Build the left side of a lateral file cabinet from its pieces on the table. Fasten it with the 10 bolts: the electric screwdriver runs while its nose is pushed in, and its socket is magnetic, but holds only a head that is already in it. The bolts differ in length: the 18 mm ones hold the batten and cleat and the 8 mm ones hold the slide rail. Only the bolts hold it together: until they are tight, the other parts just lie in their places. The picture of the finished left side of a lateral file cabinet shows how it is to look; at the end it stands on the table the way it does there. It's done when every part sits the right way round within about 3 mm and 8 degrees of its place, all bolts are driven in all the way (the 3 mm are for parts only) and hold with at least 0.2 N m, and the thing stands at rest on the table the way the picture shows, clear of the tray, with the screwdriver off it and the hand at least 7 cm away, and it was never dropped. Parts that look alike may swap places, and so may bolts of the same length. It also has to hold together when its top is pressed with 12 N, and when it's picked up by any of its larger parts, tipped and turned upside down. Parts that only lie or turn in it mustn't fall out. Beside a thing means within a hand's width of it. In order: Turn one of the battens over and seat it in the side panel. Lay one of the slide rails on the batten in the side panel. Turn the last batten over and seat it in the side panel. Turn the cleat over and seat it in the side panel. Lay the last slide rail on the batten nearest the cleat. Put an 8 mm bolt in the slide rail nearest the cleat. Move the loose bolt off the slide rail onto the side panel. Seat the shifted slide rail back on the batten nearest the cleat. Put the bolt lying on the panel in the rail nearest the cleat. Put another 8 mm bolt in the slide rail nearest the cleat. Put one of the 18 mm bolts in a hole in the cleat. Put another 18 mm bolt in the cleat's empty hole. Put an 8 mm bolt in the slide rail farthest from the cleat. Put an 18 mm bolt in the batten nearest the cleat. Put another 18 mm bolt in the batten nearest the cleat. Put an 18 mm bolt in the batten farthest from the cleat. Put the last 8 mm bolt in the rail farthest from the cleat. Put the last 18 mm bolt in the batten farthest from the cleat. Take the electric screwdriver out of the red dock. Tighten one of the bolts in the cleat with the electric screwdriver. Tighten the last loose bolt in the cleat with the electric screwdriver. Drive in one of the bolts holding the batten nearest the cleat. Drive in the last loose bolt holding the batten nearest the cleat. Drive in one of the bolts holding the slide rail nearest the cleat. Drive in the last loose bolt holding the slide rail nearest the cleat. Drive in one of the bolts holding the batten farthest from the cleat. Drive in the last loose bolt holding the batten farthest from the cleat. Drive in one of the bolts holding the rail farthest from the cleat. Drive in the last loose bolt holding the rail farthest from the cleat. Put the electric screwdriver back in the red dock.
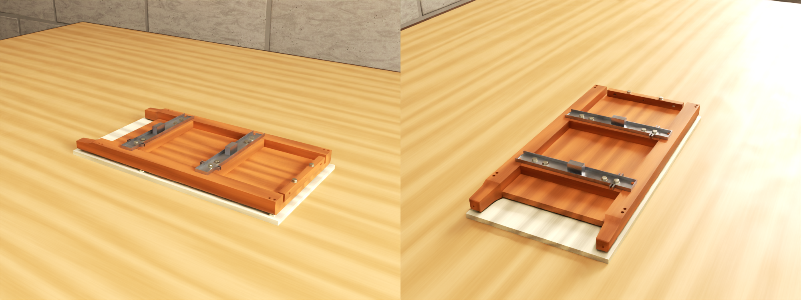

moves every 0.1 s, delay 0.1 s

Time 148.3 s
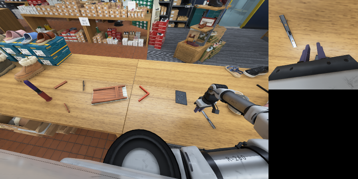C550 R621656327501600495402500482024e592560253 E509550

R549509483503500500500
R546512485
R536512489502500500500
R524509494
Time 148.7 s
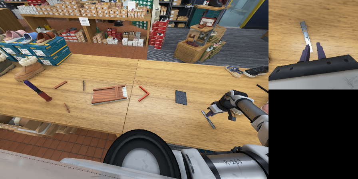C550 R641660320500600499402500482024e593568251 E509550

R512505497
R505502499
hold
hold
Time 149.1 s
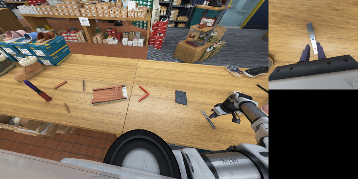C550 R646662319500600500402500482024e594572252 E509550

hold
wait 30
R500504500
R500511500
R500518500
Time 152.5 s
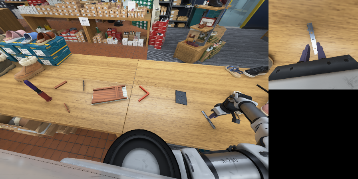C550 R646663319501600500402501482024e594572252 E509550

R500522500
R500520500
R500514499
R500507500
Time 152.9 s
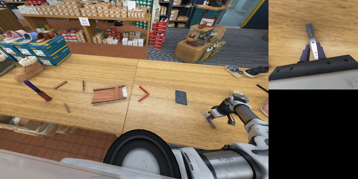C550 R646671319500600500402500482024e594577254 E509550

hold
R500500500
R500500500500500500476
hold
hold
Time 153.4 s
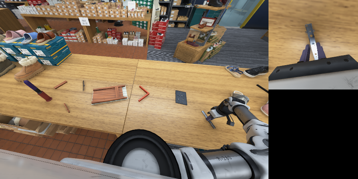C550 R646672319501600500402501482024e594578254 E509550

hold
hold
hold
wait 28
R499497500
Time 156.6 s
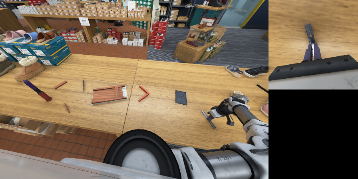C550 R646672319501600500402501482007e594578254 E509550

R498493500500499500500
R493485501500497500500
R485479504500493500500
R474476508500487500500
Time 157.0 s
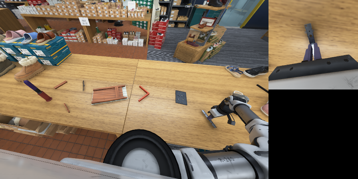C550 R644668319501600500402501479007e594576253 E509550

R464477512500482500500
R455482516500478501500
R451489518500476501500
R449495518500474501500
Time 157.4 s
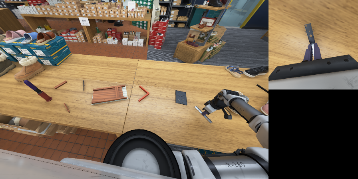C550 R631660324501600500409501458007e593567249 E509550

R448497518500474500500
R447499519500474500500
R447499520500474501500
R448498519500474501500
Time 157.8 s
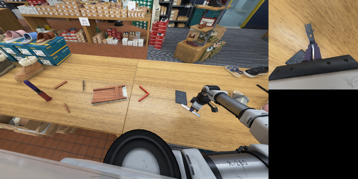C550 R607659332501600501434501425007e593562250 E509550

R448497518500474500500
R448497518500474500500
R447498519500474501500
R447499519500474501500
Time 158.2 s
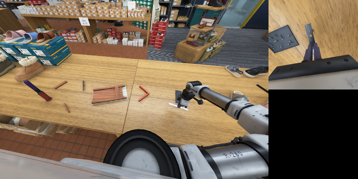C550 R586658340500600501466501406007e592560257 E509550

R446498518500474500500
R446498518500474500500
R447499518500474500500
R447500519500474501500
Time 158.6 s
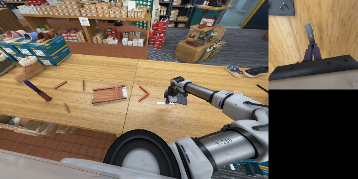C550 R564657347500600501502501400007e590560268 E509550

R448499519500474500500
R447499519500474500500
R447500519500474500500
R446501519500474500500
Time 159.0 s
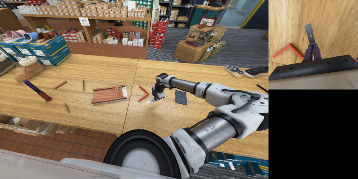C550 R542657355500600500539500408007e586561282 E509550

R446501519500474500500
R446501518500474500500
R447502518500474501500
R447502518500475501500
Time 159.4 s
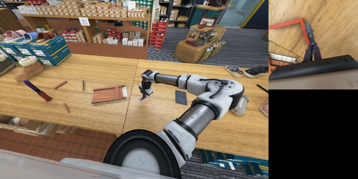C550 R520657363500600500570500428007e578564299 E509550

R446502518500475500500
R445501518501474500500
R445501518501474500500
R445501518500474500500
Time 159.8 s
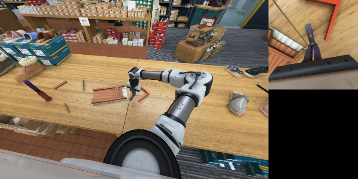C550 R497658370500600500591500458007e565568314 E509550

R445502518500474500500
R446503518500474501500
R448503519501474501500
R453503517501477500500
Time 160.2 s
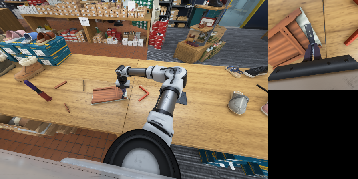C550 R475659377499600499600501494007e548572327 E509550

R459504514501480500500
R471507510500486500500
R483509506500492500500
R494508502
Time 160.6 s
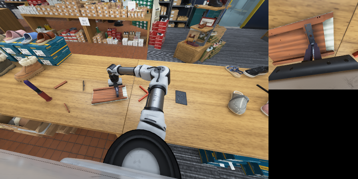C550 R460662382500600499598500520007e533576334 E509550

R498506500501499501500
hold
R500501500500500500500
hold
